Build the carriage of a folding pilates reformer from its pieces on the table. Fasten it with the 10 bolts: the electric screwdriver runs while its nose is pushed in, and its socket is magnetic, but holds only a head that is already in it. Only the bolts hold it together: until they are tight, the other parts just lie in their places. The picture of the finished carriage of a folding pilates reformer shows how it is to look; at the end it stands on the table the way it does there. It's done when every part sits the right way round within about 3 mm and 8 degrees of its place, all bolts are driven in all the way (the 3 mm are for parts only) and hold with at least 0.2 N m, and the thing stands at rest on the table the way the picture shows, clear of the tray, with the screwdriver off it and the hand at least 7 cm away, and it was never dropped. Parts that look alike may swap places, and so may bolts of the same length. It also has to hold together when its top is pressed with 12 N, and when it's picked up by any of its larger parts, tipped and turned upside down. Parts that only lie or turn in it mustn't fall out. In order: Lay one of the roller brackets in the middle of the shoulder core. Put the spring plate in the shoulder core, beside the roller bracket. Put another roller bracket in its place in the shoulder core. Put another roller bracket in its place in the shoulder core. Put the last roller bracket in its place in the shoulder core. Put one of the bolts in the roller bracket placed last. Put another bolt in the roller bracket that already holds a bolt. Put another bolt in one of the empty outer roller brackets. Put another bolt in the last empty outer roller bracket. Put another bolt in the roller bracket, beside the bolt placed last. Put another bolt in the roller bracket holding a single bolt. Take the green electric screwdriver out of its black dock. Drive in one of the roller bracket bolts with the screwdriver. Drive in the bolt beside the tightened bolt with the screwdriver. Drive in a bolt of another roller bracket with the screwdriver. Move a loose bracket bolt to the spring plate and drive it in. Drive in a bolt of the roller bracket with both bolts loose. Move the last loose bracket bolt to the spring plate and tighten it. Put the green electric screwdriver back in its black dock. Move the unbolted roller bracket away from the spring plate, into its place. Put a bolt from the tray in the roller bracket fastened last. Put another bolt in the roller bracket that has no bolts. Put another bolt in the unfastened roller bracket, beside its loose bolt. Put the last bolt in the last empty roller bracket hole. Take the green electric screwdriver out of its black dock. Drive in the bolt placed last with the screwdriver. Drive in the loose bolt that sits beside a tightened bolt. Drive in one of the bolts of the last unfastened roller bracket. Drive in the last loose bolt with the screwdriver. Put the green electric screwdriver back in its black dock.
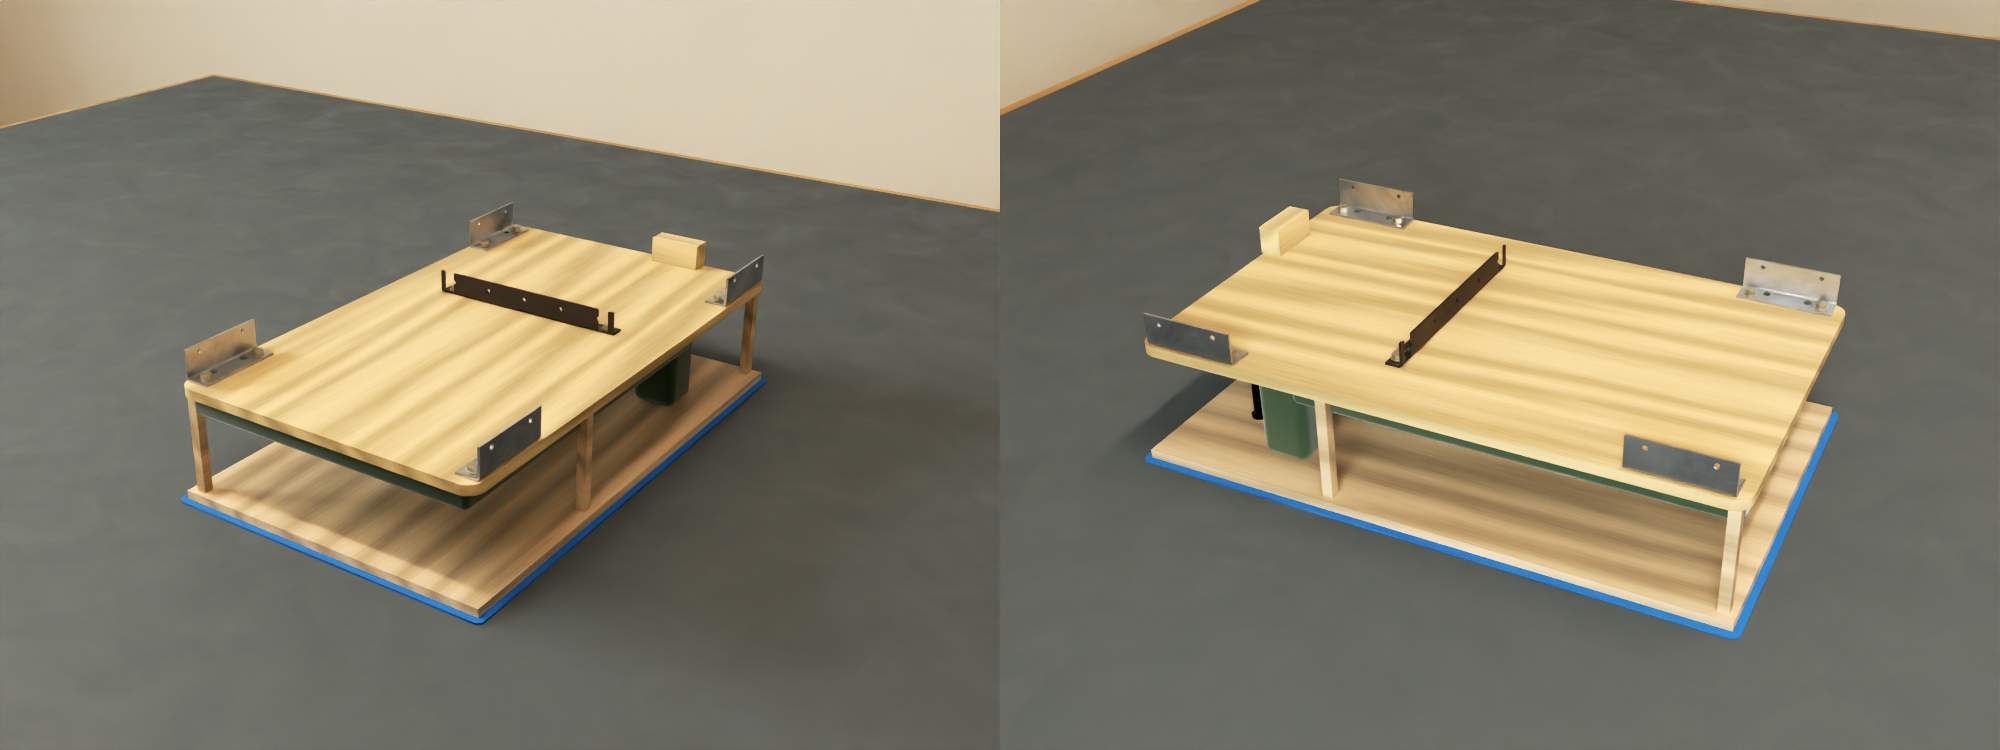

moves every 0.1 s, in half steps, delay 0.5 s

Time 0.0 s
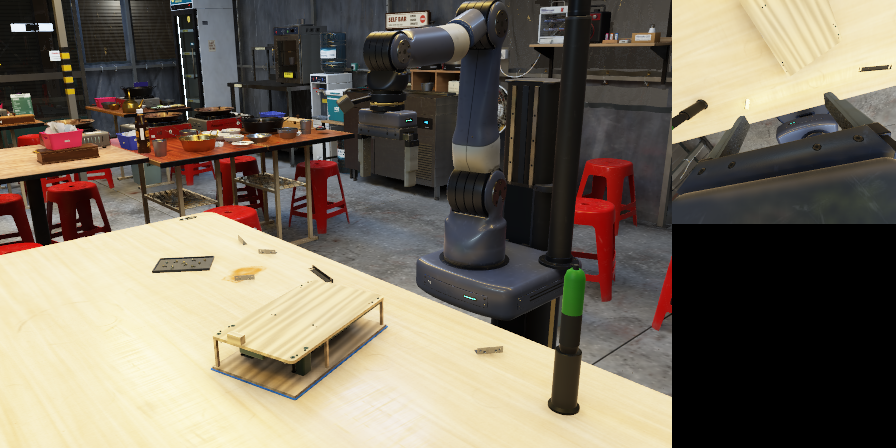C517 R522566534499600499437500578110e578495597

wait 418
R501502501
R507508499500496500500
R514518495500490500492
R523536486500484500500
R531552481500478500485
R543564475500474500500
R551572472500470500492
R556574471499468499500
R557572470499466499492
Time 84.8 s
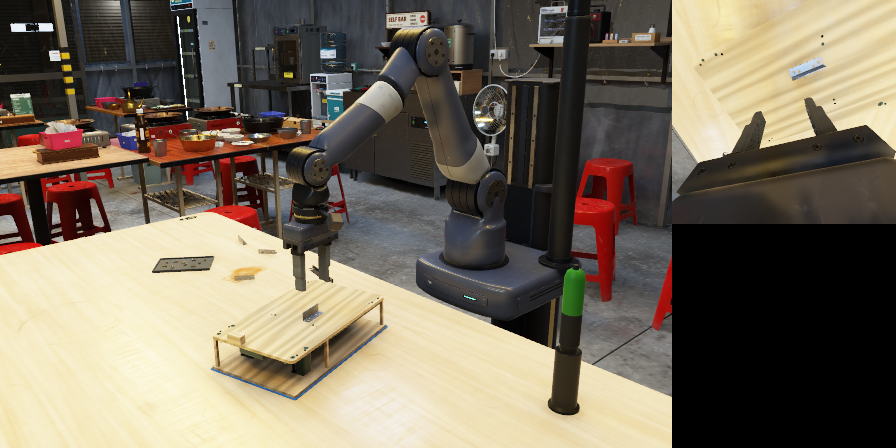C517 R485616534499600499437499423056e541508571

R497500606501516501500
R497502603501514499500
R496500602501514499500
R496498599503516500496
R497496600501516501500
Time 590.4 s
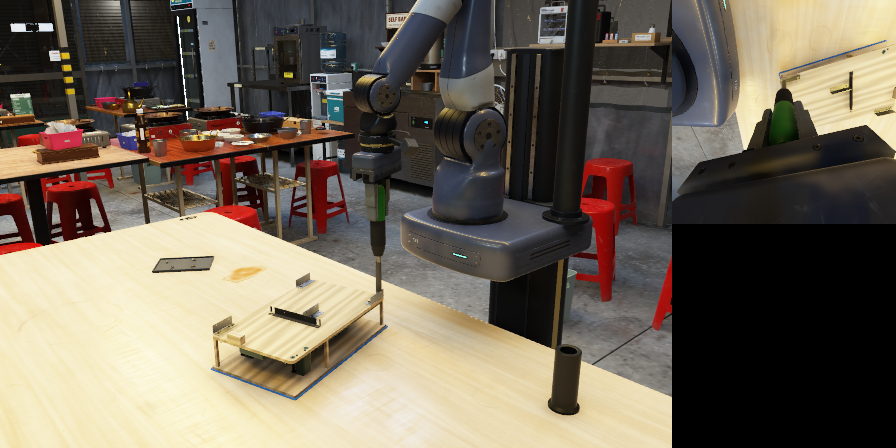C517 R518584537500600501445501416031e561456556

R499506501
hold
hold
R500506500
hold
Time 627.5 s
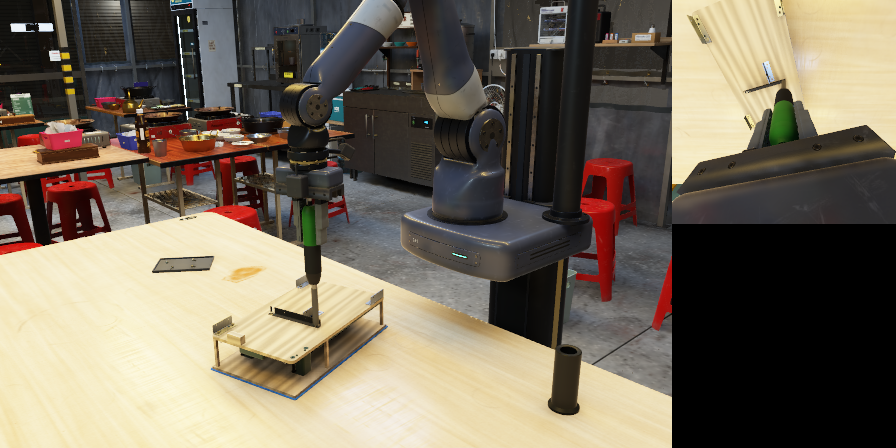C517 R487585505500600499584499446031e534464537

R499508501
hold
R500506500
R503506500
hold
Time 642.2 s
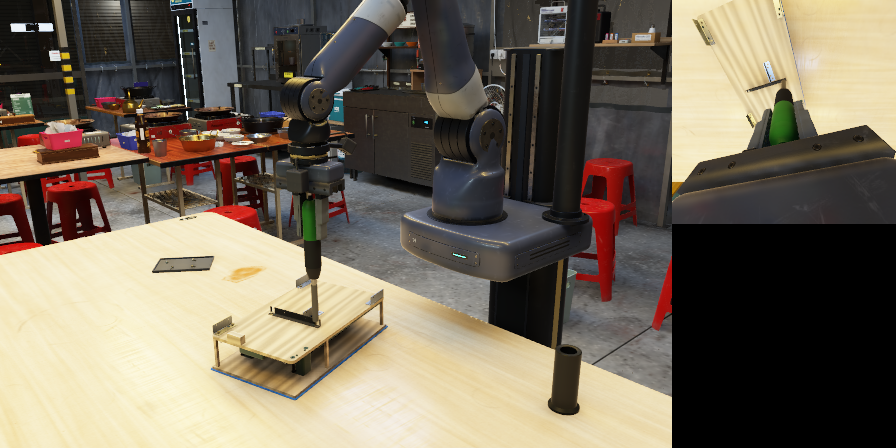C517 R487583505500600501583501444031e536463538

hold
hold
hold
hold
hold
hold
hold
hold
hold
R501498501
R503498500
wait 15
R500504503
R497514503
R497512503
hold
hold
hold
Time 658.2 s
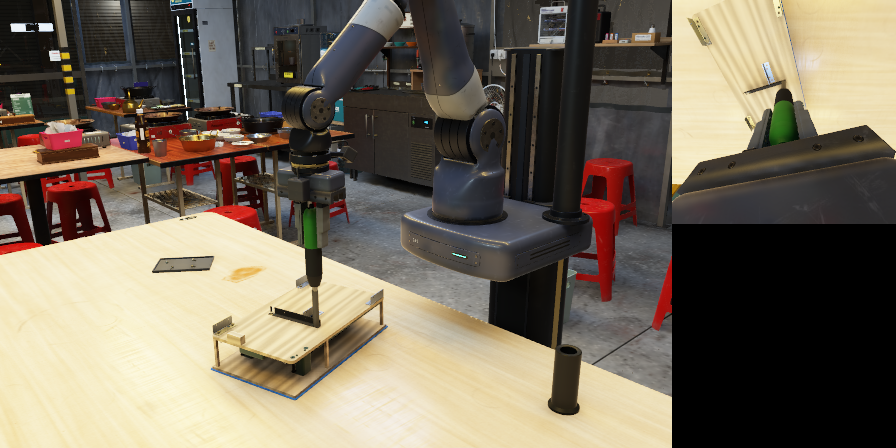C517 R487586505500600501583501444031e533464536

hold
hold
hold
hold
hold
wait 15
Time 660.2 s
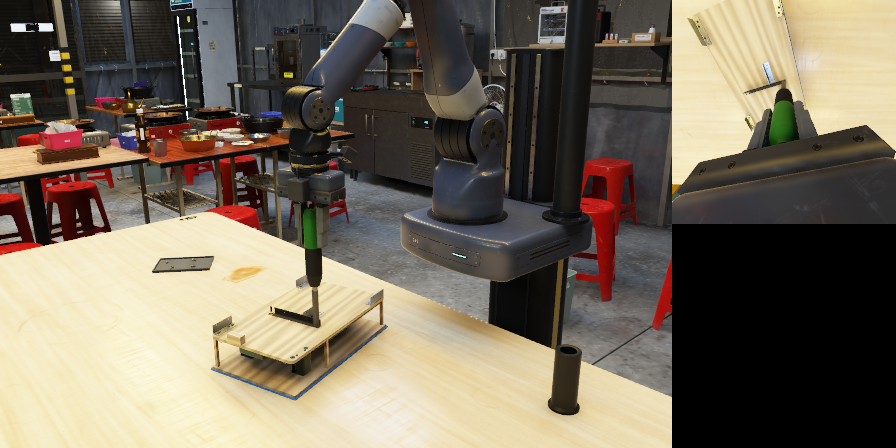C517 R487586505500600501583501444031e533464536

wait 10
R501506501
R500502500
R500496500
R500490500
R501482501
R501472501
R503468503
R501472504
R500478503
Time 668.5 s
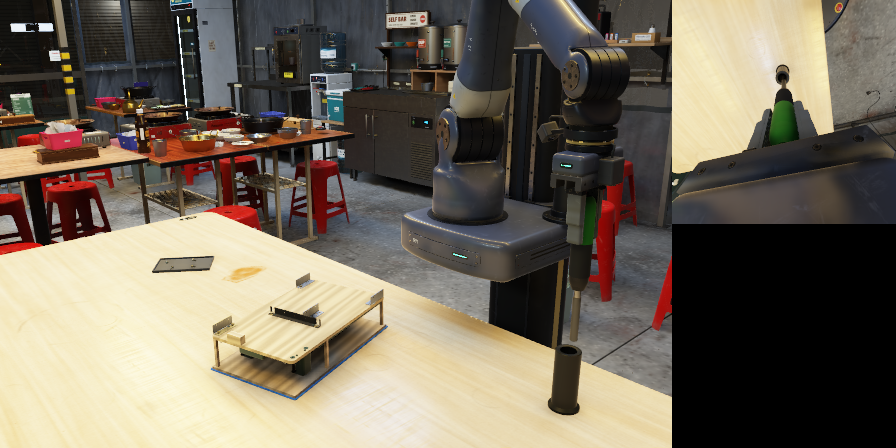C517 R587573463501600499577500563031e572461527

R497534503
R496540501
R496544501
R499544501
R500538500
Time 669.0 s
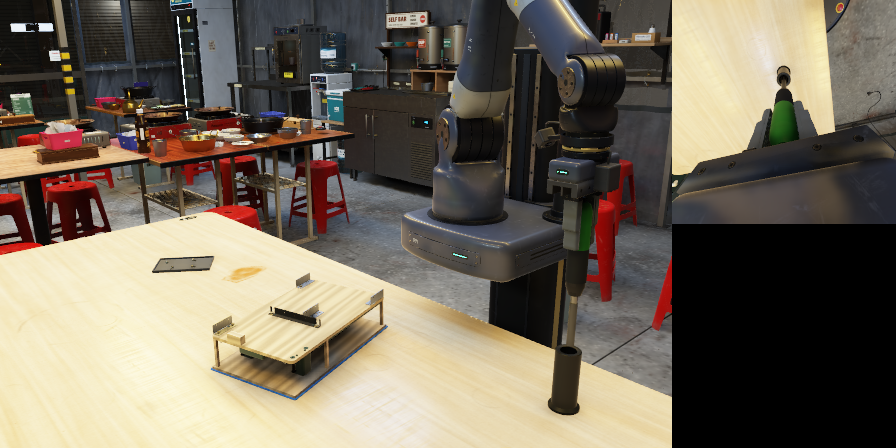C517 R586576463501600499577500563031e572462526

R500532500
R500524500
R500516503
R500506503
hold
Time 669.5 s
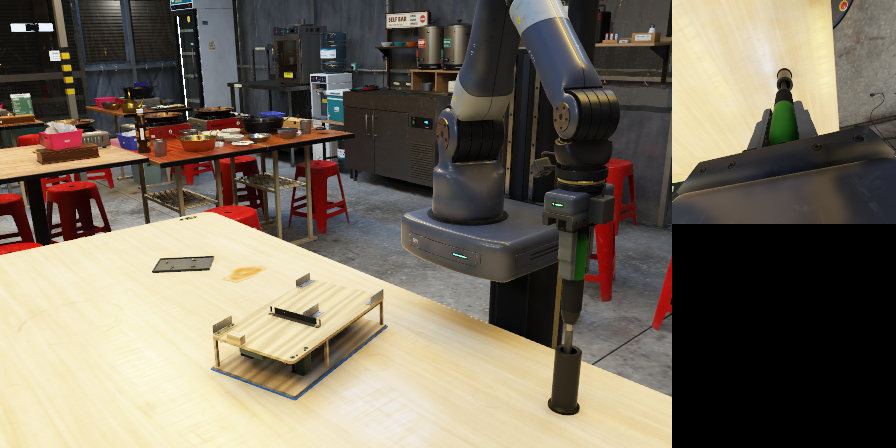C517 R585588463501600499577500563031e573466518

R499498501
hold
hold
hold
hold
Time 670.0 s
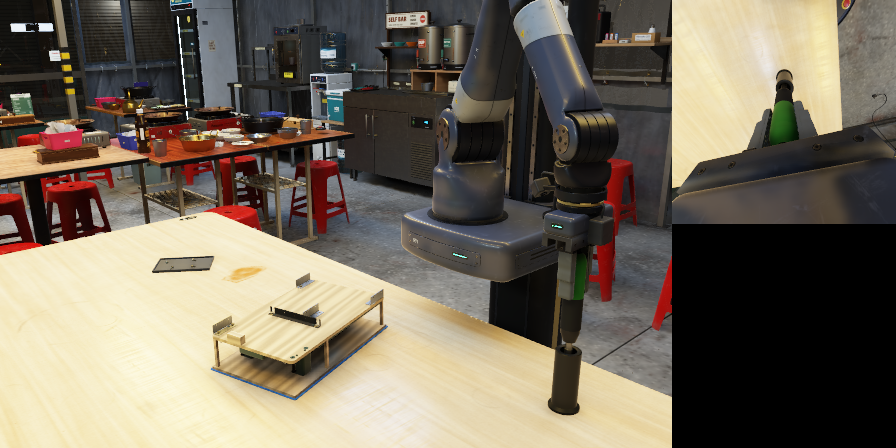C517 R586595462501600499577500563031e575468513

hold
R499500501
R497504503
R497506503
R499508504
R500508503
R500508503
R499508501
R499508501
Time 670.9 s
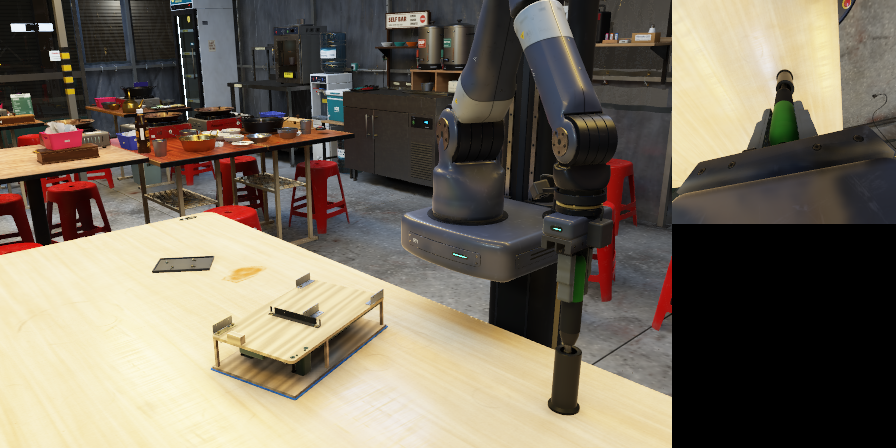C517 R585596463501600499577500563031e574469512

R499508501
R500510503
R499510501499500501500
R499508501
R499498501500500500500
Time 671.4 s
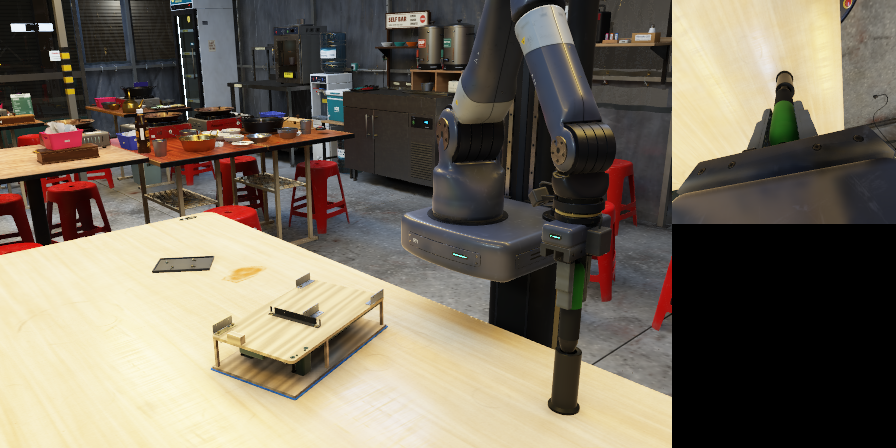C517 R585599463501600499577500563031e575470510

R497494500
hold
hold
hold
R499498501499500501500
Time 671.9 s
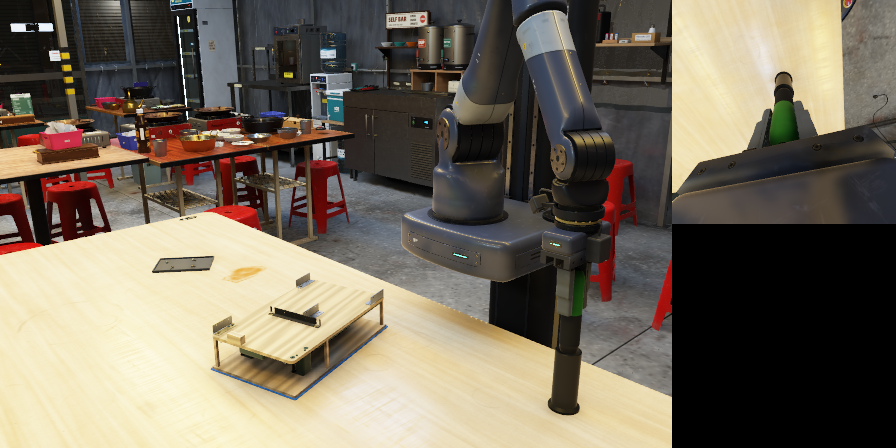C517 R586601463501600499577500563031e575471508

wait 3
R497498500499500501516
hold
R496500501500500503500
hold
R500500503
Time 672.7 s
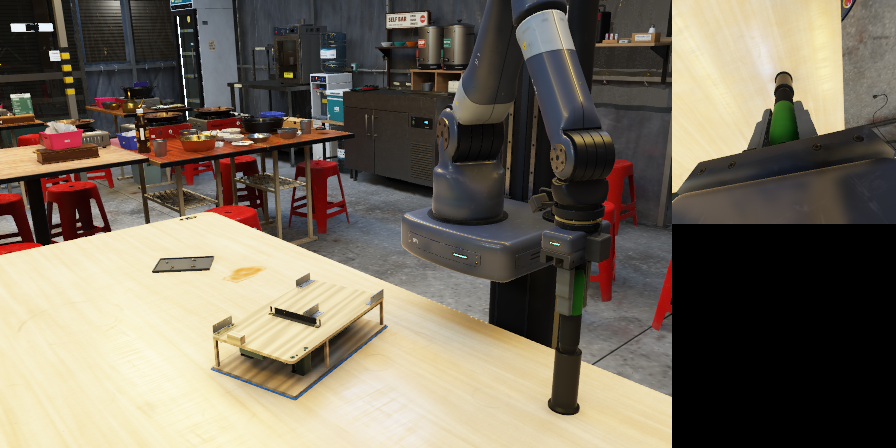C517 R586601463501600499577500563031e575471508

hold
hold
hold
hold
hold
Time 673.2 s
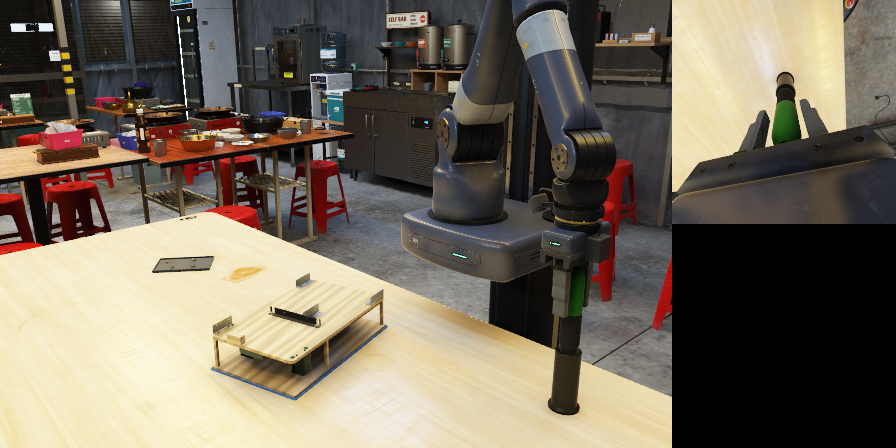C517 R585601463500600499577501563047e576471508

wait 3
R499496501500500500505
R499494501
R499488501499500499504
R500478503
R500466503500500500500
R499454501
R497442500
R497436500
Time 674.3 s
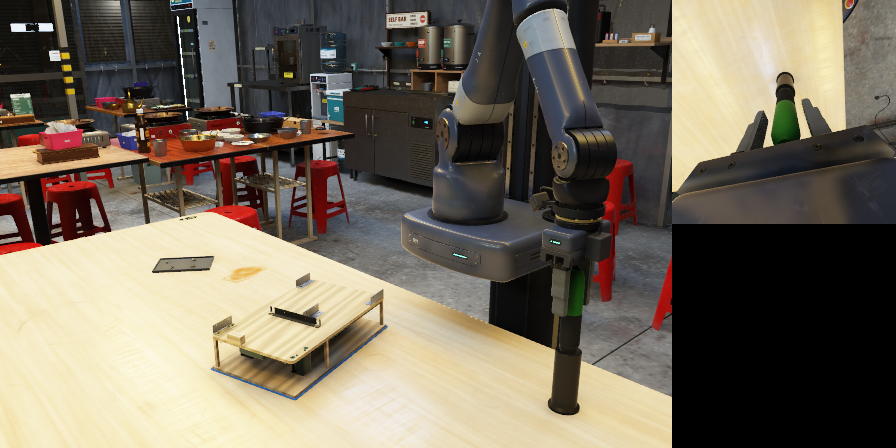C517 R585600463500600499577501563054e575471509

R497438500500500500505
R499446501
R500458500
R500474500500500500497
R500486500
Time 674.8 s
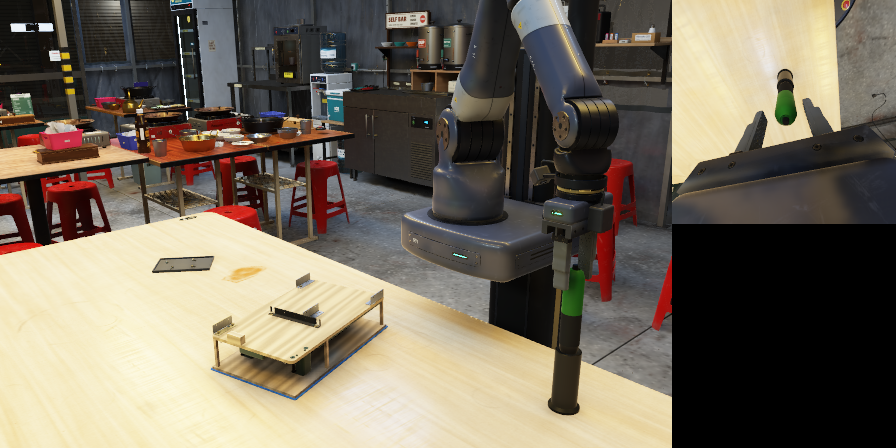C517 R585588463500600499577501563054e574466517

hold
R499498501
hold
hold
hold
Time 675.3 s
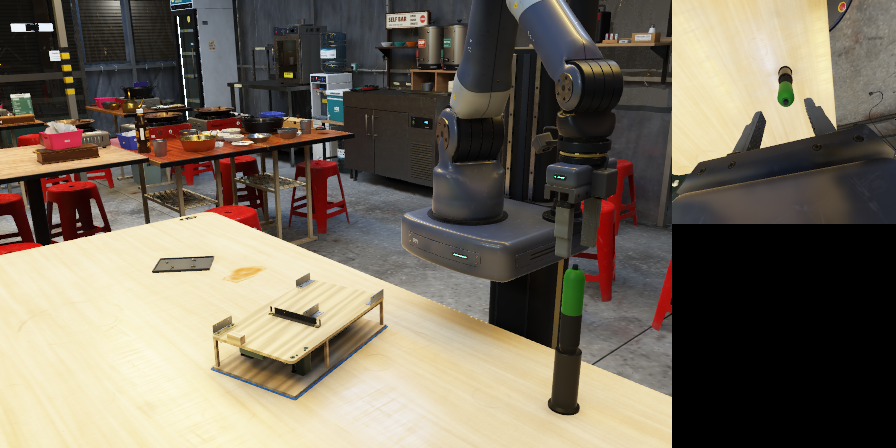C517 R585577462500600498577501563056e572462525

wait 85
R497498503
R489498508500504500500
R479498515500508500503
R460498522500514500500
R440496530500522500495
R424498537500528500500
R412500544500532500497
R407502548500532500500
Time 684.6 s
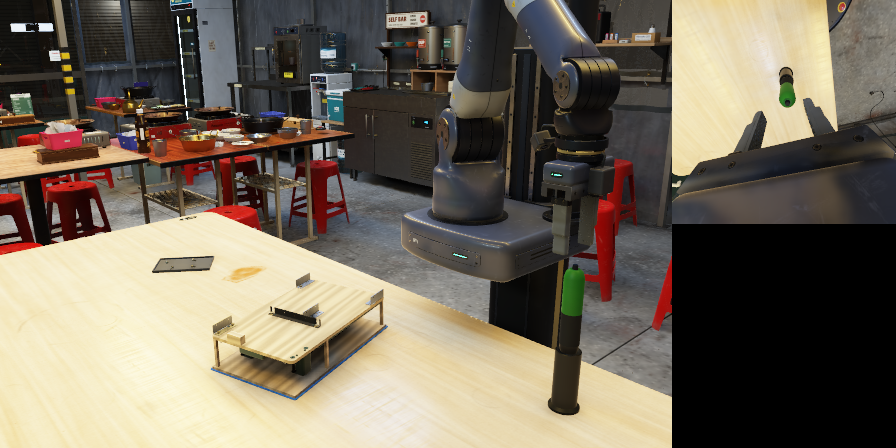C517 R584577463500600499579501562056e571462526

R407502551500532500500
R409500552501534501500
R409498552501534501497
R410496551501534501507
R412496550501534501500
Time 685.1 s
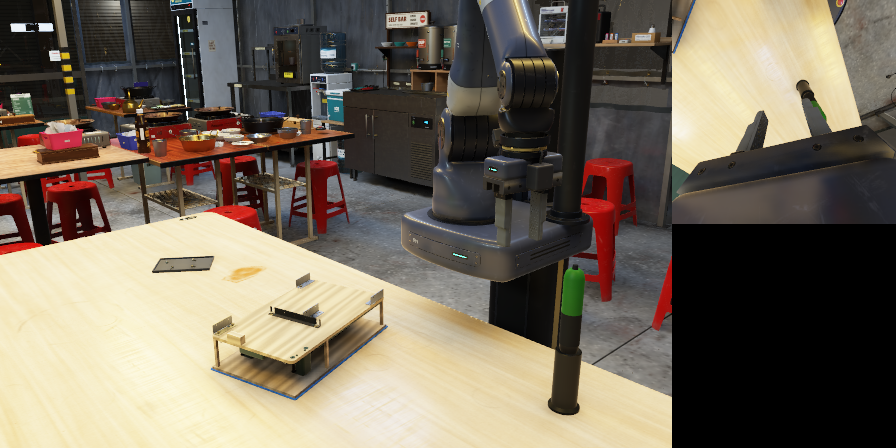C517 R562577474501600499592500538052e564459535

R410498548501532501500
R410498548501532501496
R410498551501534501500
R412498552501532501497
R407498554501532501500
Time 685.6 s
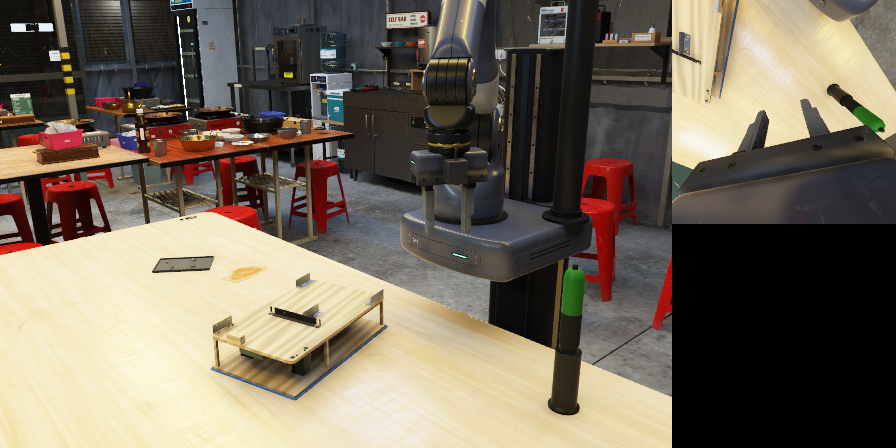C517 R540576487501600499600499510049e560457542

R404500554501534501500
R403500549503534503500
R407500545503532503500
R419506540501528501500
R434518533501524501503
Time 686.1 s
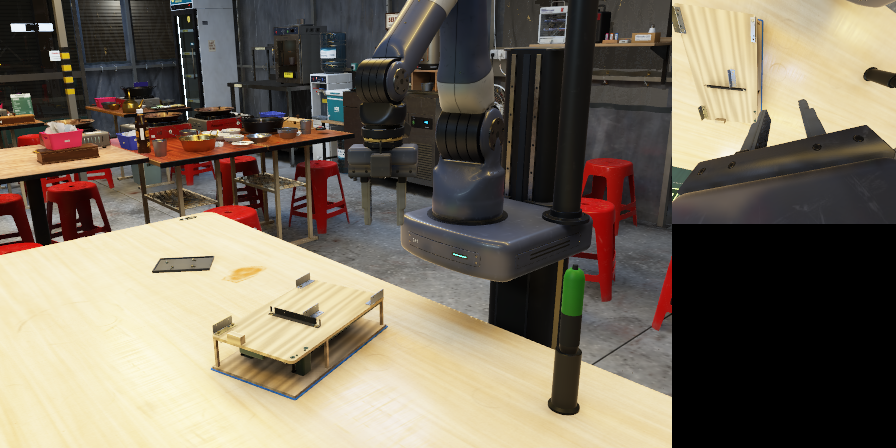C517 R516576501501600499598499479043e555457545

R452538525501518501500
R470554515501512501496
R486568508
R496578504
R501582501
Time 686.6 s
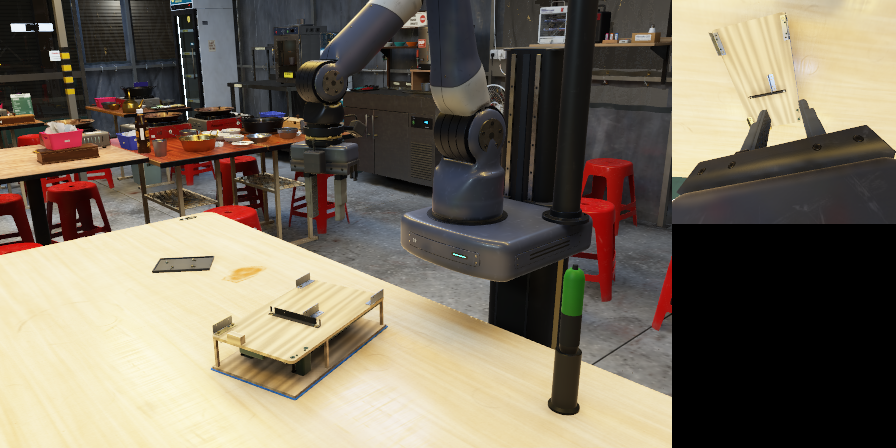C517 R492577513500600500587499451043e544459545

R503578500499500501500
R501576501
R497570503
R497556503
R497542503
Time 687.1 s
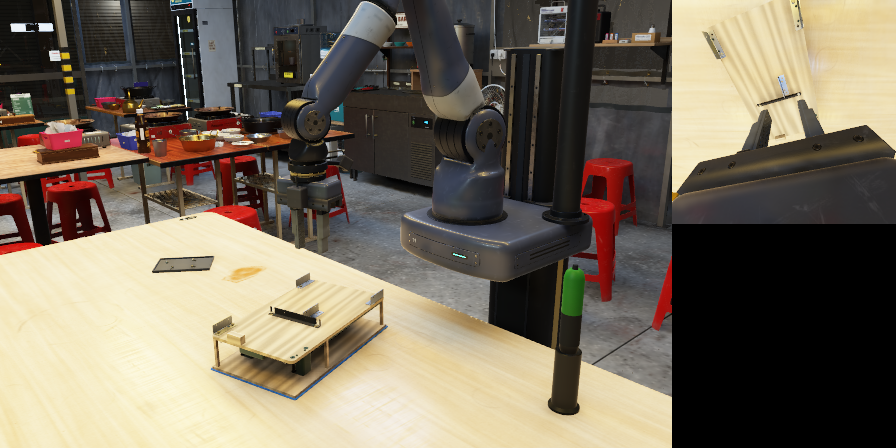C517 R486597516500600500583500444041e526467537

R499528501
R500516500
R501506499
hold
R501500501
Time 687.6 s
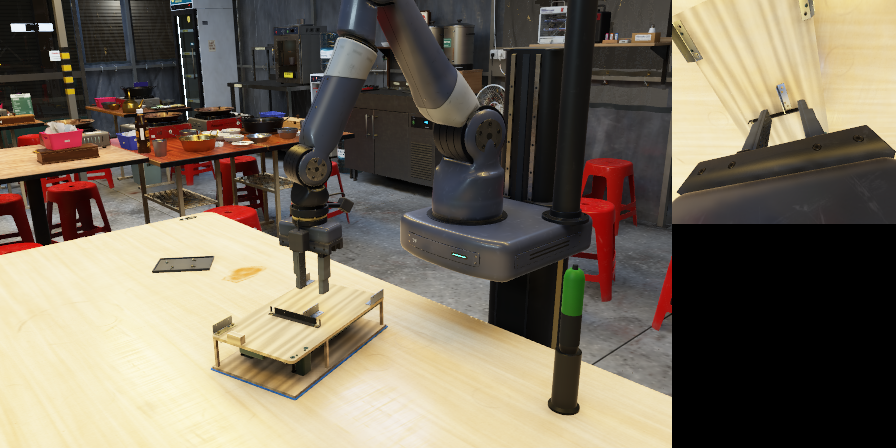C517 R486614516500600500583500444041e515476531

hold
hold
hold
hold
hold
hold
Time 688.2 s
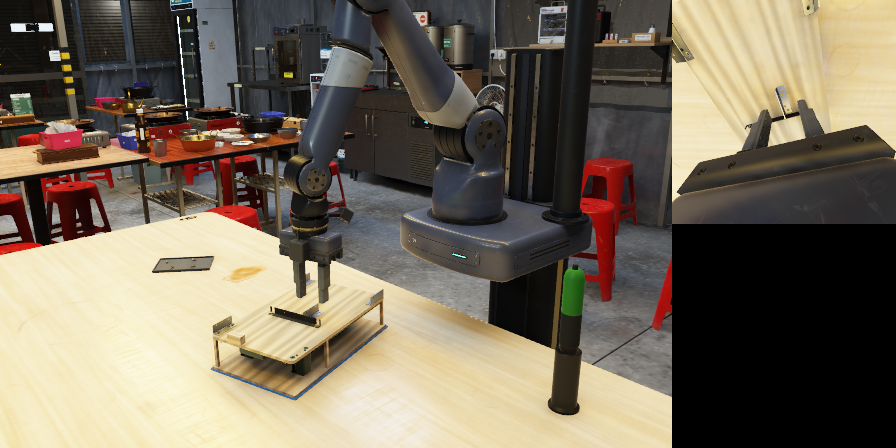C517 R486617516500600500583500444041e511479530

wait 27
R500500500500500500496
R499502501
R500504503500500500487
R499508504
R497510503499500501488
R497514503
R499516504500500500492
R497516503
R499516501
R500514500
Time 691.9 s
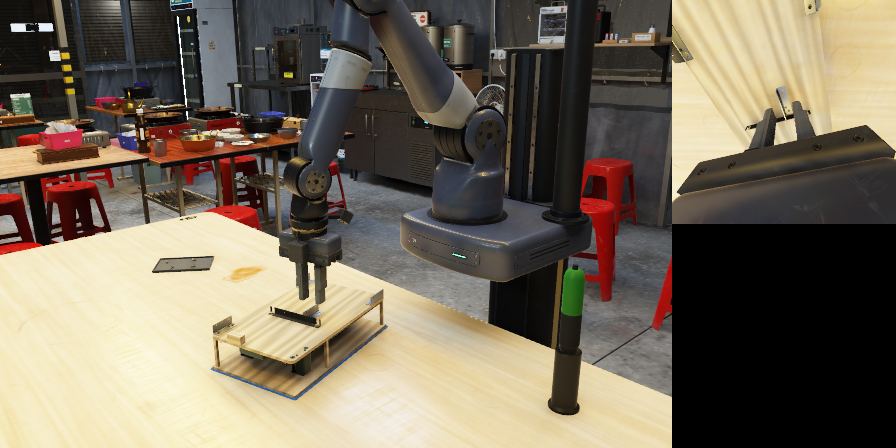C517 R485618516500600500583500444027e510480529

R500510500
R501508501
R500504503500500500503
R500500503500500500503
R501500501500500500495
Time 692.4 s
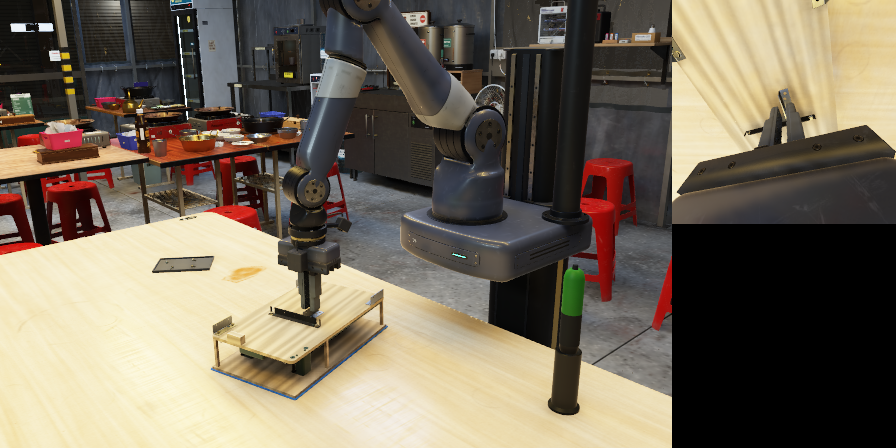C517 R485623517500600500583500444010e507484528

hold
hold
hold
hold
hold
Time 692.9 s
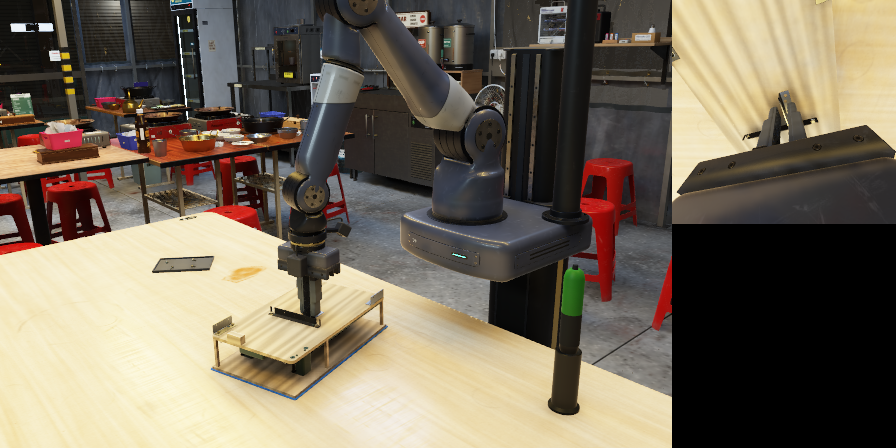C517 R484625517499600500583500444013e506485528

hold
hold
hold
hold
hold
R500498500499500501497
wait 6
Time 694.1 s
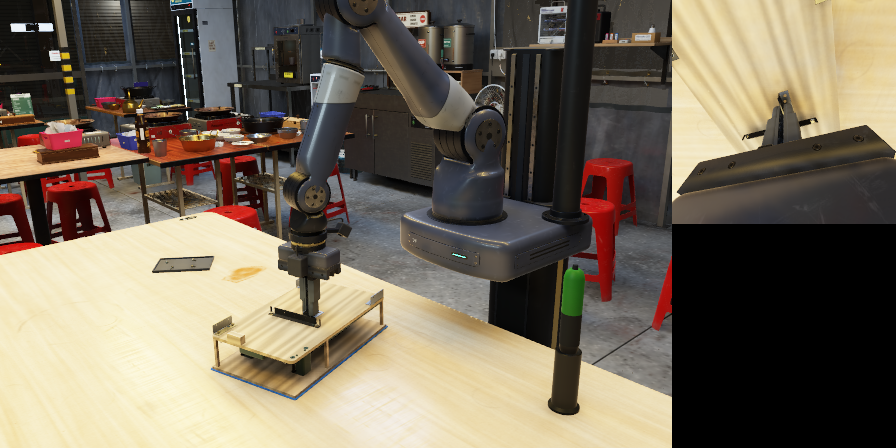C517 R484625517499600499583500444001e506485528

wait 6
R501498501
R501492501
R499486501
R500478500
R501474499500496500500
R503470497500488500500
R502472493500480500500
R500480489500468500500
R499490484500456500500
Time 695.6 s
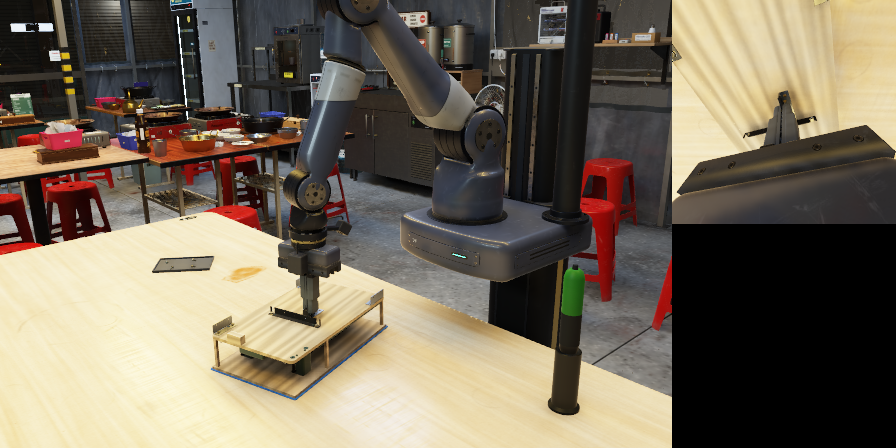C517 R484623517499600499583500444000e507484528

R496496482500448500500
R496498479500444500500
R499498479500444500500
R498498477500442500500
R496498479500442500500
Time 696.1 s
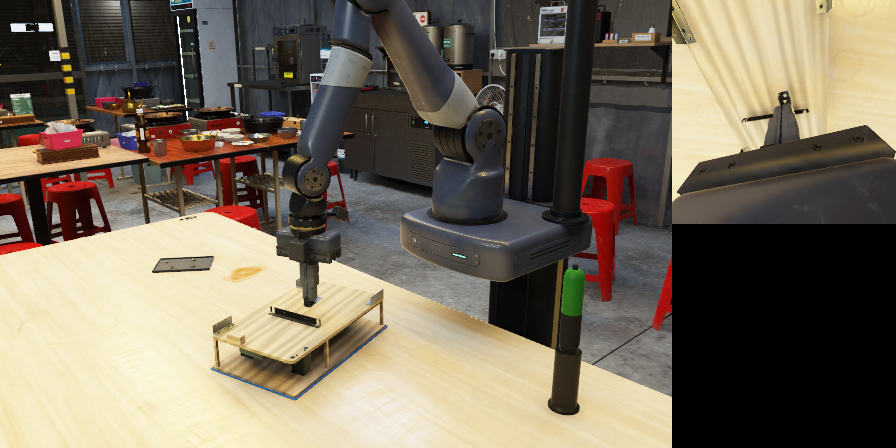C517 R484616514499600499593501462000e512479529

R496500482500444500500
R496500482500444500500
R496498482499444499500
R496498482499444499500
R497498480500444500500
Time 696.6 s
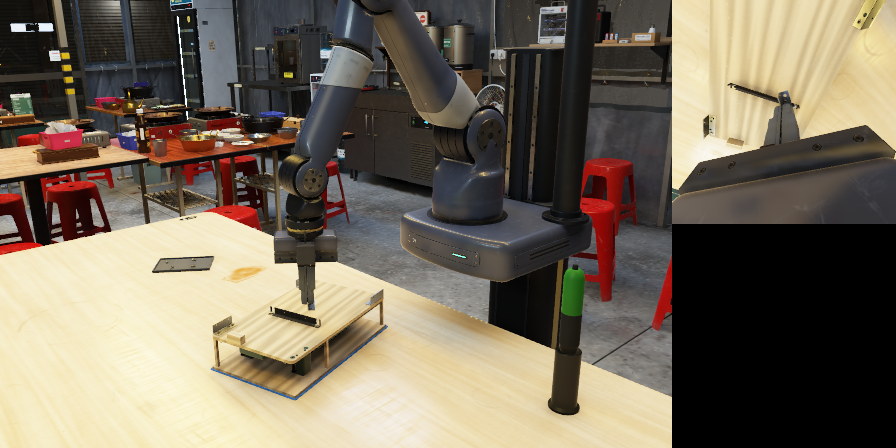C517 R483616508499600500599501516000e513480526

R499498479500444500500
R499498479500442500500
R497498480500442500500
R497496480500444500500
R497496480499444499500
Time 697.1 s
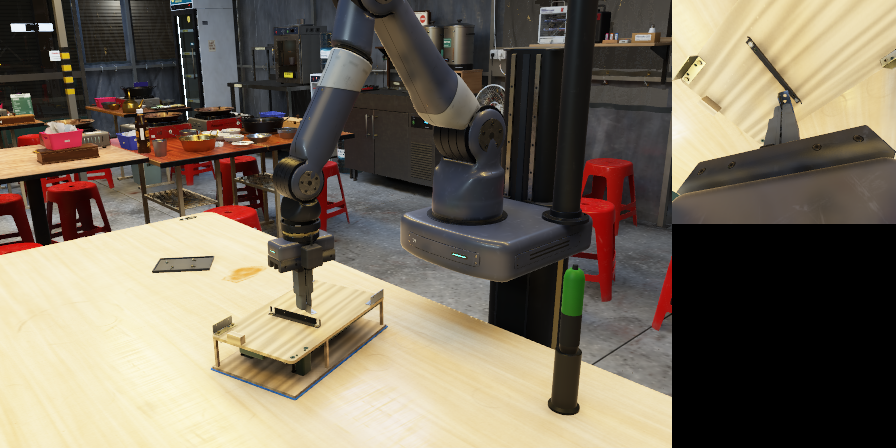C517 R482616502499600500577501564000e513481523

R499498482499442499500
R499500482499442501500
R497500480499444501500
R497498480500444500500
R497498480500442500500
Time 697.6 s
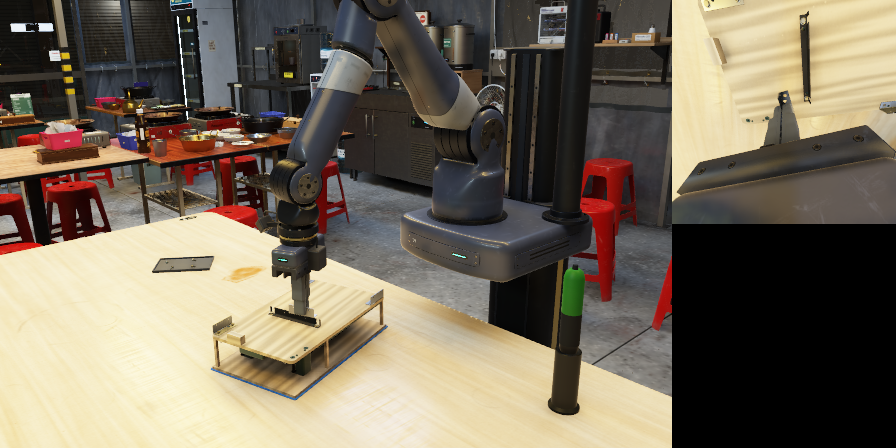C517 R481615497499600500537500593000e514482520

R497498480499442499500
R500498480499444499500
R497496480500444500500
R496498482500444500500
R497502483500450500500
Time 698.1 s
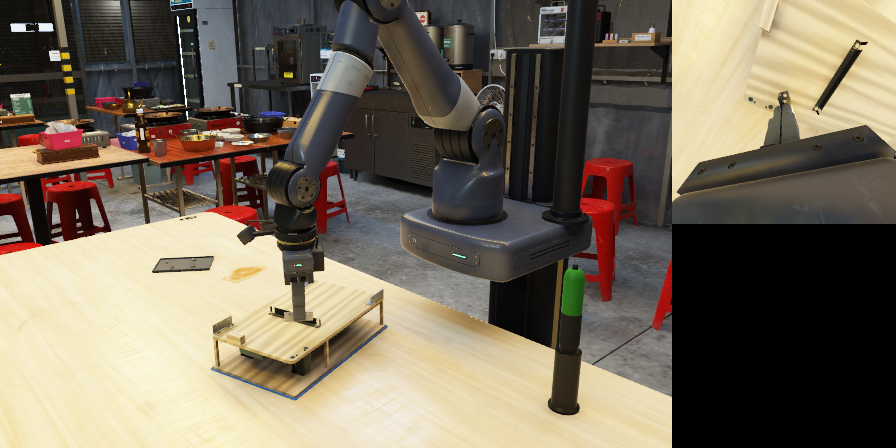C517 R481615491499600500483500599000e514483517

R499504484500458500500
R499506490500468500500
R499508493499480501500
R500510497
R501508501500498500500
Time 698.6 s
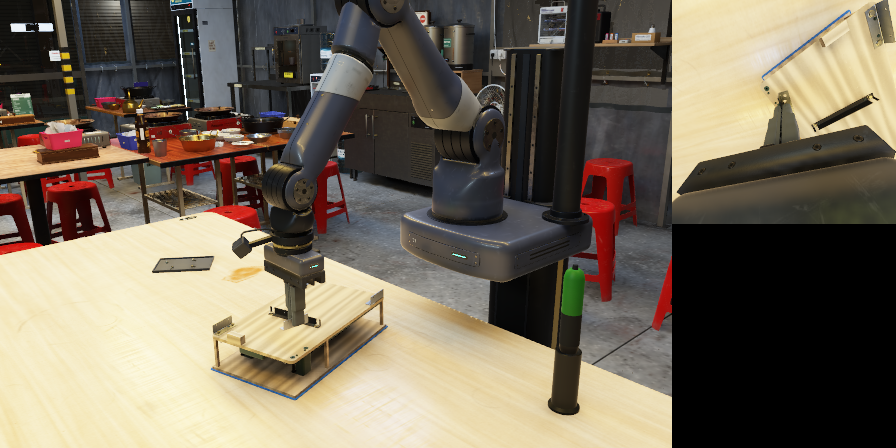C517 R480615485500600500434500575000e514485515

hold
R501500501
hold
hold
hold
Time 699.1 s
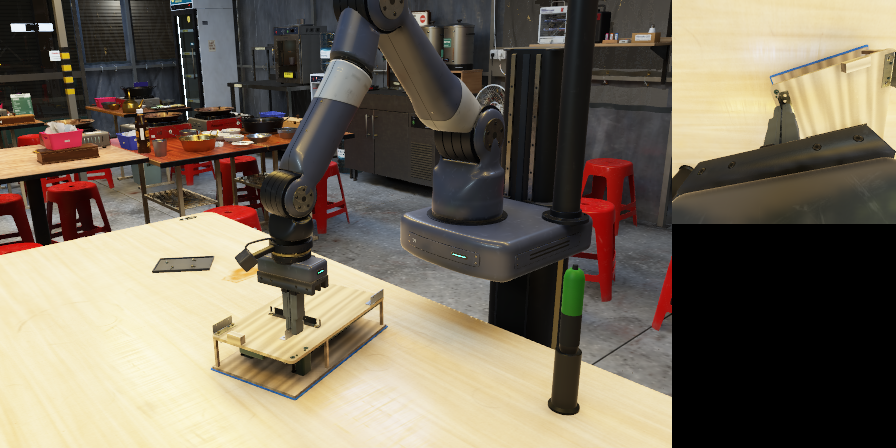C517 R480617482499600500417500556000e514487512

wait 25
R501502501
R504508499
R509514497
R514520495501500499500
R514522495
R509516497
R506510500
